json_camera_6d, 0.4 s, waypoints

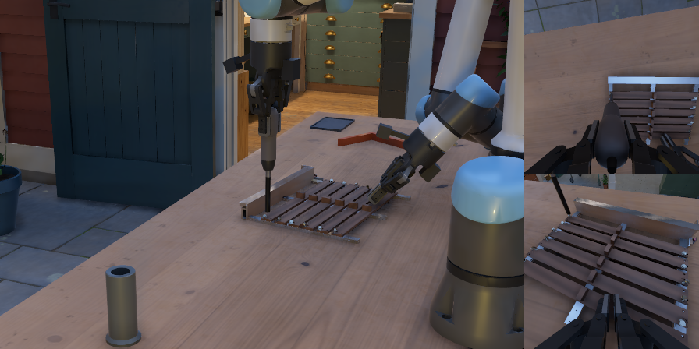R 239 36 1504, -65 70 28, 11 -28 95, 6. L 14 -100 1377, -1 96 28, 49 -24 84, 34. Camera 513, 1 -96 -29
{"right": {"position": [0.239, 0.036, 1.504], "rotation": [-0.750, -0.653, -0.106, 0.111, -0.282, 0.953], "gripper": 0.006}, "left": {"position": [0.014, -0.100, 1.377], "rotation": [-0.869, -0.150, 0.471, 0.495, -0.241, 0.835], "gripper": 0.034}}

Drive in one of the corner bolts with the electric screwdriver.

{"right": {"position": [0.238, 0.041, 1.506], "rotation": [-0.755, -0.647, -0.103, 0.111, -0.281, 0.953], "gripper": 0.008}, "left": {"position": [0.008, -0.095, 1.379], "rotation": [-0.869, -0.151, 0.472, 0.495, -0.240, 0.835], "gripper": 0.024}}
